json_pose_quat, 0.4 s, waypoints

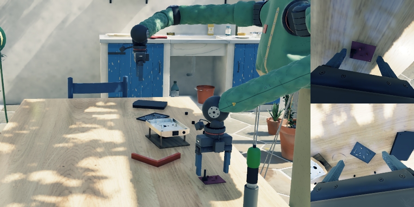R 741 -146 211, 0 0 -100, 0 -100 0, 110. L 574 647 36, 1 1 -100, -99 -17 -1, 88. Camera 951 1983 593, -13 -96 -24, -99 13 2
{"right": {"position": [0.741, -0.146, 0.211], "rotation": [0.001, -1.000, 0.001, 0.001], "gripper": 0.110}, "left": {"position": [0.574, 0.647, 0.036], "rotation": [0.007, -0.764, 0.645, 0.000], "gripper": 0.088}}

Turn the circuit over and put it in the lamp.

{"left": {"position": [0.573, 0.647, 0.013]}}
